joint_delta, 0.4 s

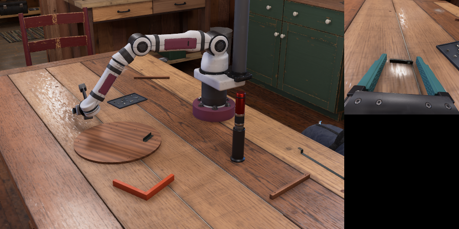R joints 8 78 64 -96 86 -65, 445 -283 775, -19 -89 -43, -98 20 0, 70. Camera 964 1347 1509, -45 -79 -41, -86 50 -2

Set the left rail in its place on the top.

R507477519529467500501
